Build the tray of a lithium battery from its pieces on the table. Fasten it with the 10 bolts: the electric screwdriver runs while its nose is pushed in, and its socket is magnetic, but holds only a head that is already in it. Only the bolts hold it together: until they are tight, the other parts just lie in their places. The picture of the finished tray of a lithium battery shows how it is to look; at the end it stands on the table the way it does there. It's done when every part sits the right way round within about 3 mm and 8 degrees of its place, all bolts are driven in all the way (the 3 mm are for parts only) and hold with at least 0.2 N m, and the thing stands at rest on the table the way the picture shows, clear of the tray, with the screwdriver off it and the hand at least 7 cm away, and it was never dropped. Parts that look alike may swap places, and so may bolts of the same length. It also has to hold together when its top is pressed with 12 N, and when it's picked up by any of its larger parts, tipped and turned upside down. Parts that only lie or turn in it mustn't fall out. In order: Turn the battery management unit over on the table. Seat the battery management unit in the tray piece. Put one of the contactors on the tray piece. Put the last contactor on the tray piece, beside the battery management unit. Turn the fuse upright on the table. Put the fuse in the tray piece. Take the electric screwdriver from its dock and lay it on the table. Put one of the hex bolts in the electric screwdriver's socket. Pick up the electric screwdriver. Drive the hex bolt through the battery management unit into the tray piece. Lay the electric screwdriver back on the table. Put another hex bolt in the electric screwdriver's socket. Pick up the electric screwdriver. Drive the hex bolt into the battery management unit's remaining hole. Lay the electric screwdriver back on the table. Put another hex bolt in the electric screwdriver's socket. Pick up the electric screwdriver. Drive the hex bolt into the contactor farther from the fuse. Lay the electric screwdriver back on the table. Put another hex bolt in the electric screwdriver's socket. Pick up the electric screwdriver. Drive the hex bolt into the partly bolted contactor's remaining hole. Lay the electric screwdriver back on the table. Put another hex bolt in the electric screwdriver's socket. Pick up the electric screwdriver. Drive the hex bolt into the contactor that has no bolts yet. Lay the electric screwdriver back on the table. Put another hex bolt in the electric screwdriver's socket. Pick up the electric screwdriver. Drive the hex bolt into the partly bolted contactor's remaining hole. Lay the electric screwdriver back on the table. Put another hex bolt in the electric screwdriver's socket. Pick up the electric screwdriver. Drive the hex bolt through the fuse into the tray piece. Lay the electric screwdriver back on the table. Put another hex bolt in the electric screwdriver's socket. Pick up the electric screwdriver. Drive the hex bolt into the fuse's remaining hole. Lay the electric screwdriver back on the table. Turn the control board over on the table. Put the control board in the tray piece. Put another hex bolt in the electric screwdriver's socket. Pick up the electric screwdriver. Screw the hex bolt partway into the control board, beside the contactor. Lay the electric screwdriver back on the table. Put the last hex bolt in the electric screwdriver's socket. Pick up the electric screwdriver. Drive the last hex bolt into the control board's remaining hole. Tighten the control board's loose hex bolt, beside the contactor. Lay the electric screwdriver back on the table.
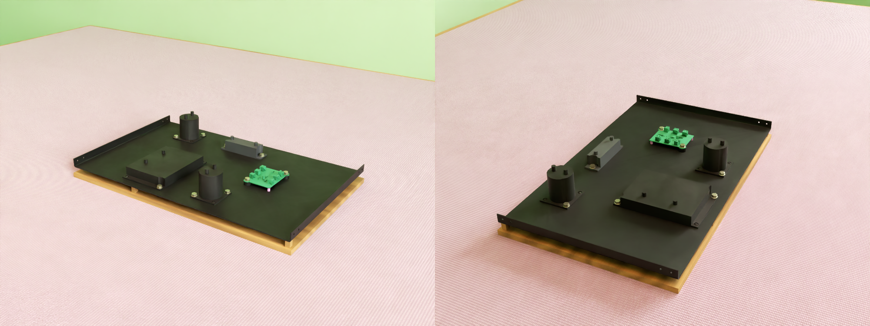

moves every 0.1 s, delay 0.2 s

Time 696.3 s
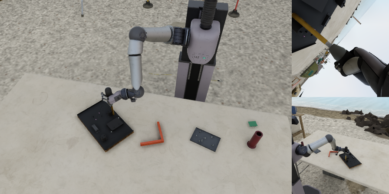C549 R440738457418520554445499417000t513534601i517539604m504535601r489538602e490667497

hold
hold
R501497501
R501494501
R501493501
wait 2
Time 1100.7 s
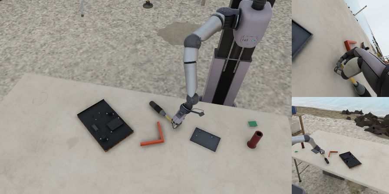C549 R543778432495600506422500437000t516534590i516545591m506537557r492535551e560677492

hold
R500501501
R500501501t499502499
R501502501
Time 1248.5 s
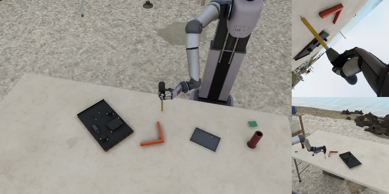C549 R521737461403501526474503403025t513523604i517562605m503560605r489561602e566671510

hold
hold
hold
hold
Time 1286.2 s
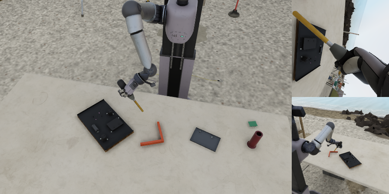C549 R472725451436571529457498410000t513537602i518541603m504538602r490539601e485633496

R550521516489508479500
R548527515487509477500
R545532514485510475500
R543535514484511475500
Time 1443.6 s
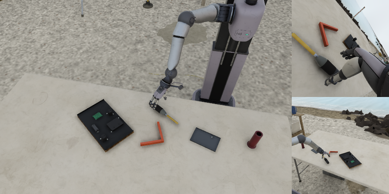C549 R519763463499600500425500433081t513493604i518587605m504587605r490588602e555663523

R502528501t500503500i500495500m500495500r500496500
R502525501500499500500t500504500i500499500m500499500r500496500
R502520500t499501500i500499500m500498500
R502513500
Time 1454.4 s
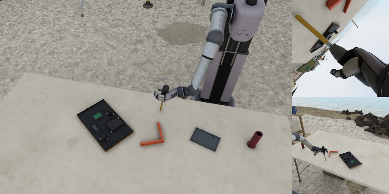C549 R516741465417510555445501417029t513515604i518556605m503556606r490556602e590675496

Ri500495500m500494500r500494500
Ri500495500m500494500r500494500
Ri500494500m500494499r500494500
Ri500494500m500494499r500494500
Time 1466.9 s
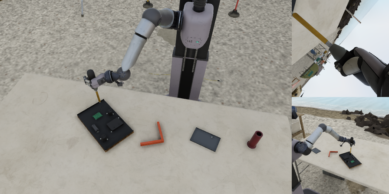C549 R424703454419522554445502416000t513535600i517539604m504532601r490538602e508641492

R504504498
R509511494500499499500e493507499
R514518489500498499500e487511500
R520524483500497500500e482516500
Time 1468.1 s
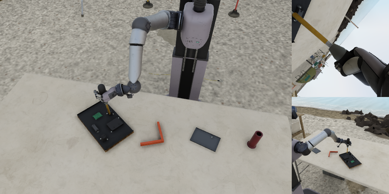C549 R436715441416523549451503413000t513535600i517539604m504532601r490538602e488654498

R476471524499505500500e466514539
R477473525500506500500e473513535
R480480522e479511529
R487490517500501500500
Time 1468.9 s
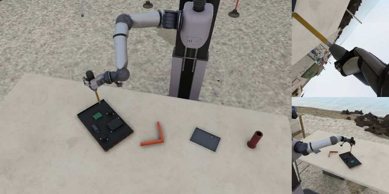C549 R423704453419523554445503416000t513535600i517539604m504532601r490538602e472661517

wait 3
R502501501
R502517501
R502533501
R502530501
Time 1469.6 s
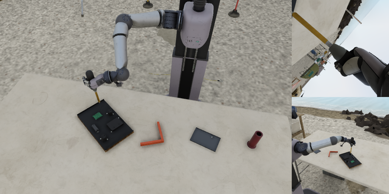C549 R423705453419523554445503416000t513535600i517539604m504532601r490538602e472661516

R502517501
hold
hold
hold
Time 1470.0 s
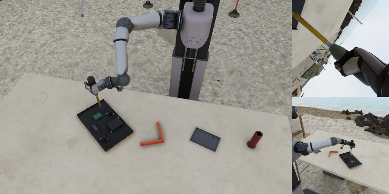C549 R423714453419522554445503416000t513535600i517539604m504532601r490538602e473664514

hold
hold
R502511500
R502530500e503518490
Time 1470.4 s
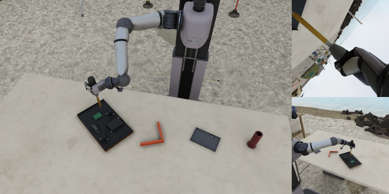C549 R423714454419523554445503416000t513535600i517539604m504532601r490538602e473664514

R503536500
R502525500
hold
hold
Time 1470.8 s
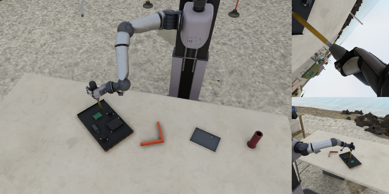C549 R423723453419522554445503417000t513535600i517539604m504532601r490538602e474669511

hold
hold
hold
hold
hold
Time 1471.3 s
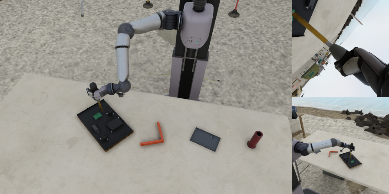C549 R423725453419523554445503416000t513534600i517539604m504532601r490538602e474670510

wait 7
Ri497474483
hold
hold
hold
hold
hold
hold
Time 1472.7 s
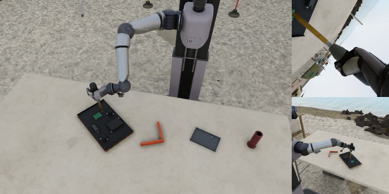C549 R423725453419523554445503416000t513535600i517539604m504532601r490538602e474670510

hold
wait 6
R502499501
R502506501499500501500
R501514501499500503500
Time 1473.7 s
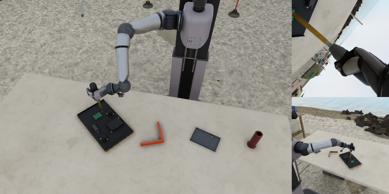C549 R423725453419523554445503416000t513535600i517539604m504532601r490538602e474670510

R501519501
R501521501
R501520501
R501519501
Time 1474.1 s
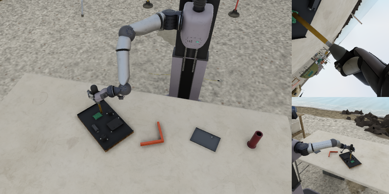C549 R423731453418520554445501417000t513535600i517539604m504532601r490538602e476674507

R502513501
hold
hold
hold
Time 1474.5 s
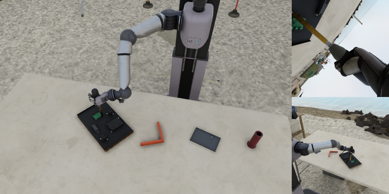C549 R423736453418520554445501417000t513535600i517539604m504532601r490538602e477677506

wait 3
R501499501
R501501501
R501503501
R501503501
R501502501
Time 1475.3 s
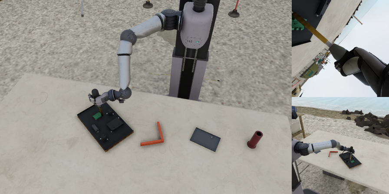C549 R423737454418520554445501416000t513535600i517539604m504532601r490538602e477678505

hold
hold
R501498501
hold
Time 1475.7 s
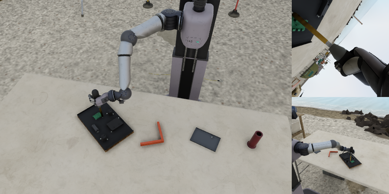C549 R423738454418521554445501416000t513535600i517539604m504532601r490538602e477678505

hold
R501498500
hold
hold
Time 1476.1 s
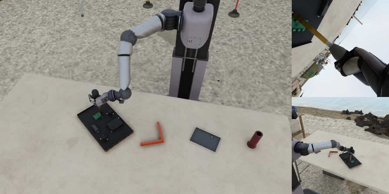C549 R423738454418521554445501416000t513535600i517539604m504532601r490538602e477678505

hold
hold
hold
hold
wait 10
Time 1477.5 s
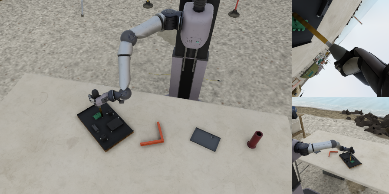C549 R423738454418521554445501416000t513535600i517539604m504532601r490538602e477678505

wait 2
R501496501
R501493501
R501491501
R501491500
R502493500
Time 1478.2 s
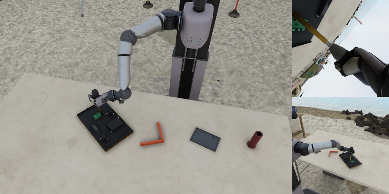C549 R423737454418521554445501416000t513535600i517539604m504532601r490538602e477677506

hold
hold
hold
hold
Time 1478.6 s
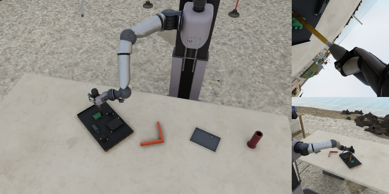C549 R423736453418520554445501416000t513535600i517539604m504532601r490538602e477676506

hold
hold
hold
hold
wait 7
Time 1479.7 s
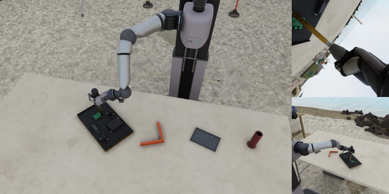C549 R423736453418520554445501416000t513535600i517539604m504532601r490538602e477676506

hold
hold
hold
hold
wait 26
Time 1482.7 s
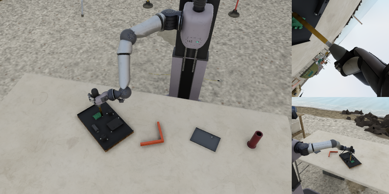C549 R423736453418520554445501416000t513534600i517539604m504532601r490538602e477676506

hold
hold
hold
hold
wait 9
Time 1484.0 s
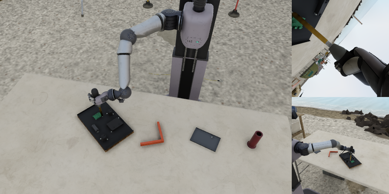C549 R423736453418520554445501416000t513534600i517539604m504532601r490538602e477676506

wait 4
R501498502
R501497504
R500497507
R500498507
R499499506
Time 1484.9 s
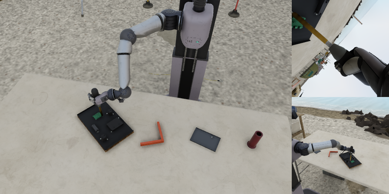C549 R423735454418520554445501416000t513534600i517539604m504532601r490538602e476676506

R499500503
R499500502
hold
hold
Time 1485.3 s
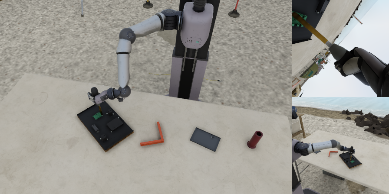C549 R422736456418520554445501416000t513534600i517539604m504532601r490538602e476676507

R501498501
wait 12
R501499501
R501500501
R501501501
R501501501
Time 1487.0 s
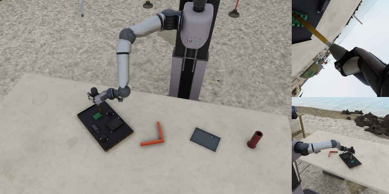C549 R422736456418520554445501416000t513534600i517539604m504532601r490538602e476676507

hold
hold
hold
hold
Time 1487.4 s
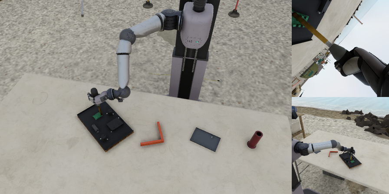C549 R421737456418520554445501416000t513534600i517539604m504532601r490538602e476677507

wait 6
R502499501
R502500502
R501501502
hold
hold
hold
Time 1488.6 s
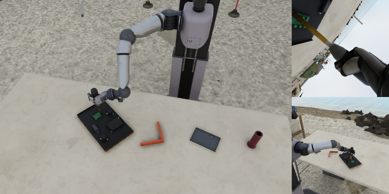C549 R421738456418520554445501416000t513534600i517539604m504532601r490538602e476677507

hold
R501500500500500501500
R501498500500500500500
hold
hold
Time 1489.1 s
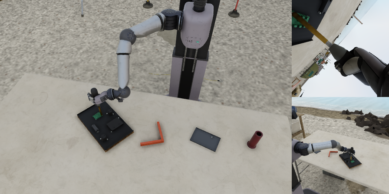C549 R421738456418521554445501416000t513534600i517539604m504532601r490538602e476677507

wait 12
Ri497474483
R501497501500500501500
R501496501
R500496500
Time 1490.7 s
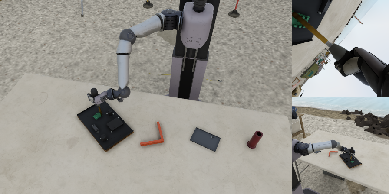C549 R421738456418521554445501416000t513535600i517539604m504532601r490538602e476677507

hold
hold
hold
hold
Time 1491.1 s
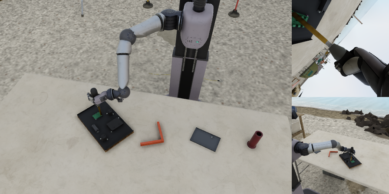C549 R421737456418519554445501416000t513534600i517539604m504532600r490538602e476677507

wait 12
R503499501
R503500500
R503500500
hold
R502499501
hold
